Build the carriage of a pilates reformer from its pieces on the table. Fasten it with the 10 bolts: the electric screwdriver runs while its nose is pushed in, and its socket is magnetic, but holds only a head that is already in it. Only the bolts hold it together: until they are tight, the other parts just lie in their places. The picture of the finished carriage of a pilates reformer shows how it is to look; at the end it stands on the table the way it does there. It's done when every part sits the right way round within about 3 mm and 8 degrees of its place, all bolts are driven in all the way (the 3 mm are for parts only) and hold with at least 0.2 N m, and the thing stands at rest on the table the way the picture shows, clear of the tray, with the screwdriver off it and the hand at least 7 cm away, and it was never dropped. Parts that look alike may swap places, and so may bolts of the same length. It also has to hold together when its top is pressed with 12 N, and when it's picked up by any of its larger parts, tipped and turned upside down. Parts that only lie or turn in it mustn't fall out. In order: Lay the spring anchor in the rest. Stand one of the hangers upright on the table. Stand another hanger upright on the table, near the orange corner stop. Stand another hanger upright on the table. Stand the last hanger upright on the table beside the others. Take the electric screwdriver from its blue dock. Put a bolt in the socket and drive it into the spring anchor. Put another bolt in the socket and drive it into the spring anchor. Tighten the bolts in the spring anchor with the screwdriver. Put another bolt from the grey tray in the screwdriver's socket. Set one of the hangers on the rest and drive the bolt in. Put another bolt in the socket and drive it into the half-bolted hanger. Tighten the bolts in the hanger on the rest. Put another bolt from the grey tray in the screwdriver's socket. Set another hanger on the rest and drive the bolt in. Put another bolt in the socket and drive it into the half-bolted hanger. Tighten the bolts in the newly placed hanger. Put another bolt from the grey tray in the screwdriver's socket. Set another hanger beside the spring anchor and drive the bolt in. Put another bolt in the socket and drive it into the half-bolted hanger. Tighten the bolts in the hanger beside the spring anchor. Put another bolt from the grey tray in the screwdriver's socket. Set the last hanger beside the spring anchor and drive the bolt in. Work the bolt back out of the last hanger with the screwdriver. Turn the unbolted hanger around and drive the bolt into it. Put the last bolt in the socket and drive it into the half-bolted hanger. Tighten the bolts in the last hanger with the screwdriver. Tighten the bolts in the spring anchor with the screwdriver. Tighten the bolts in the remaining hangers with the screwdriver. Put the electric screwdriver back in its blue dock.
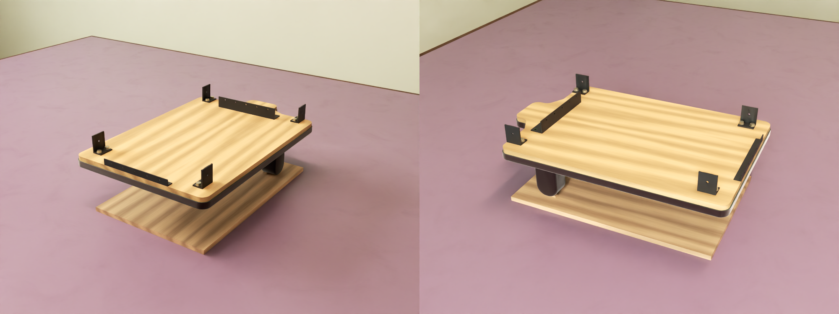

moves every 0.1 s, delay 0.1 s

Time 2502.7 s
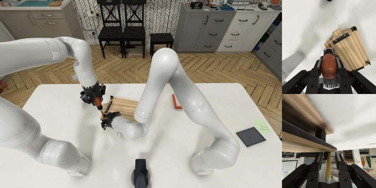C550 R447680348438558553436501423034e523569344 L441643353498600500570502571034e418528287

hold
hold
hold
hold
hold
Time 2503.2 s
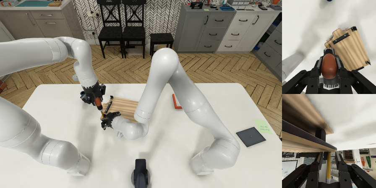C550 R447680348438558553436501423034e523569344 L442643353498600500570502571034e418528287

hold
hold
hold
hold
hold
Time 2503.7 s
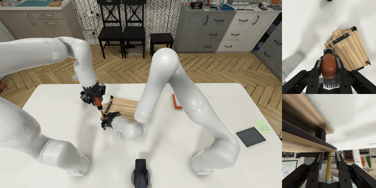C550 R447680348438558553436501423034e523569344 L442643353498600500570501571034e418528287

hold
hold
hold
hold
hold
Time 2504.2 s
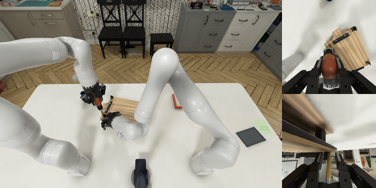C550 R447680348438558553436501423034e523569344 L442643353498600500570501571034e418528287

hold
hold
hold
hold
hold
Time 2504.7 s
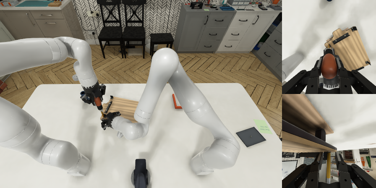C550 R447680348438558553436501423034e523569344 L442643353498600500570501571034e418528287

hold
hold
hold
hold
hold
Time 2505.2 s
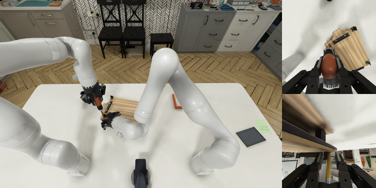C550 R447680348438558553436501423034e523569344 L442643353498600500570501571034e418528287

hold
hold
hold
hold
hold
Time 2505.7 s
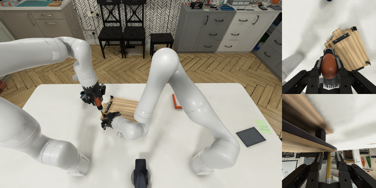C550 R447680348438558553436501423034e523569343 L442643353498600500570501571034e418528287

hold
hold
hold
hold
hold
